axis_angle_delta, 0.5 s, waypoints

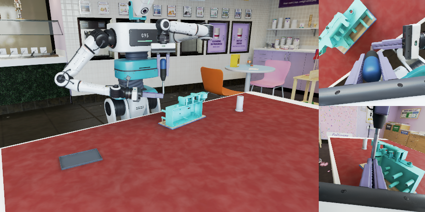R 326 -9 127, 50 86 -11, 86 -50 0, 2. L 332 1 252, -1 1 -100, -50 -87 -1, 34. Base. Camera 1365 -744 462, -78 54 -30, 57 82 -1

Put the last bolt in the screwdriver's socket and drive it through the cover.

right position: 0.0 0.1 0.2; rotation: 0.87 -0.50 0.00 0.5; gripper: 0.4
left position: 0.0 -0.1 0.2; rotation: -0.87 0.28 -0.41 0.4; gripper: 2.4
base: 0.0 0.0 0.0
